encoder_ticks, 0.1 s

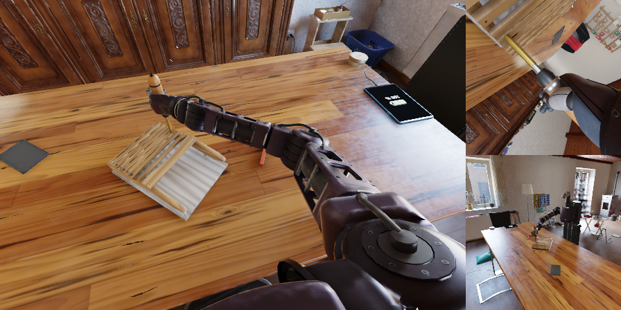R joints 55 29 -63 87 3 -28 -40, 687 -52 187, 98 -19 -7, 18 96 -20, 0, tips 16 59 95, 18 62 105, 4 35 102, -10 47 101, -23 59 92. Torso joints 626. Base. Head -24 53. Camera 119 -32 578, 55 -24 -80, -41 -91 0
2670,2377,1335,3036,2081,1729,1597,0,16,59,95,18,62,105,4,35,102,-10,47,101,-23,59,92,626,0,0,2048,1775,2652

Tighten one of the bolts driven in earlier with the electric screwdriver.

2673,2377,1333,3035,2085,1728,1596,0,20,84,71,18,46,101,4,29,99,-10,47,101,-22,58,92,626,0,0,2048,1775,2652
